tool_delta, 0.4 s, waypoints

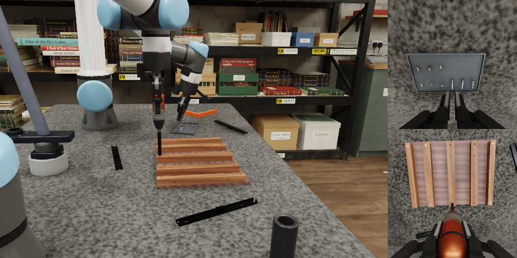R -100 196 845, 1 100 0, 10 0 -100, 34. L -50 319 1205, -25 97 4, -19 -1 -98, 8. Camera 379, 0 30 95, 100 -1 0

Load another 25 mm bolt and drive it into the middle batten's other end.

R499501505500499500491 L506500523501498501501
